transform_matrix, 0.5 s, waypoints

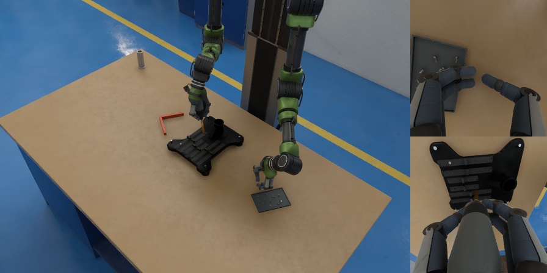R 405 10 224, -10 15 -98, -100 -3 9, 17, tips 0 -23 144, 12 14 146, -12 8 146. L 403 357 34, 20 -20 -96, -38 -92 11, 9, tips 0 14 130, 12 -12 131, -12 -13 131. Base. Camera 1298 857 1330, -52 -48 -71, -69 72 2
right matrix: 0.015 -0.995 -0.098 0.405 -0.988 -0.029 0.149 0.010 -0.152 0.094 -0.984 0.224; gripper: 0.017; thumb: 0.000 -0.023 0.144; index: 0.012 0.014 0.146; middle: -0.012 0.008 0.146
left matrix: 0.902 -0.382 0.199 0.403 -0.345 -0.918 -0.196 0.357 0.257 0.109 -0.960 0.034; gripper: 0.009; thumb: 0.000 0.014 0.130; index: 0.012 -0.012 0.131; middle: -0.012 -0.013 0.131
base: 0.000 0.000 0.000

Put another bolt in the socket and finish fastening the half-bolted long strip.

right matrix: 0.021 -0.999 -0.028 0.347 -1.000 -0.021 0.012 -0.046 -0.012 0.027 -1.000 0.202; gripper: 0.002; thumb: 0.000 -0.001 0.135; index: 0.012 -0.009 0.135; middle: -0.012 -0.004 0.140
left matrix: 0.783 -0.622 0.025 0.383 -0.622 -0.781 0.057 0.438 -0.016 -0.060 -0.998 0.028; thumb: 0.000 0.013 0.130; middle: -0.012 -0.012 0.131
